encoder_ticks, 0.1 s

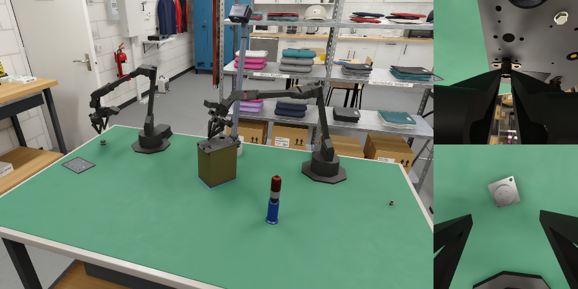R joints -74 -11 129 -1 62 1, 130 -729 851, -1 -1 -100, -97 -25 1, 62. L joints 76 18 77 -24 56 45, 258 -47 971, 45 -41 -80, 64 77 -3, 7. Camera 1341 318 1507, -85 -26 -45, -29 96 0
1203,1922,3512,2037,2755,2064,62,2914,2248,2921,1776,2684,2559,7

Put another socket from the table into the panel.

1203,1922,3512,2037,2755,2064,62,2923,2244,2942,1742,2666,2585,2
